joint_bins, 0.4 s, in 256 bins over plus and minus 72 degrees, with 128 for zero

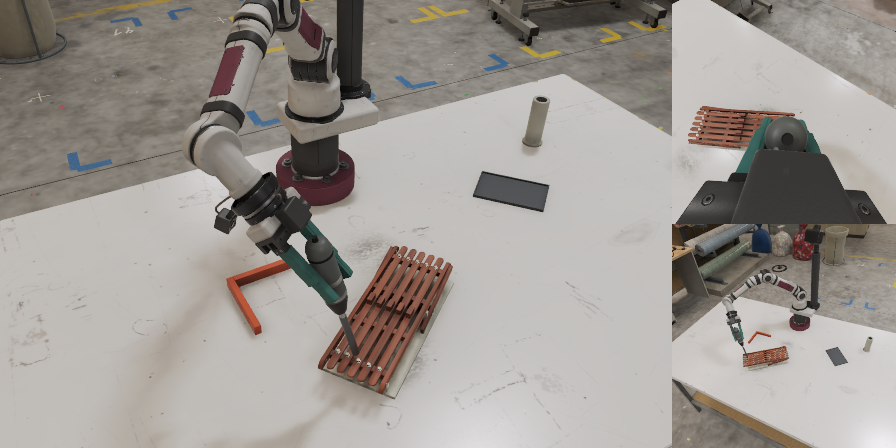R joints 39 44 71 22 82 -116, 494 -199 214, 46 47 -75, 61 -78 -12, 35. Camera 1057 -483 827, -69 35 -63, 45 89 0

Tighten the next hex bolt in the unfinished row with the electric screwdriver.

115 116 135 114 112 151 83
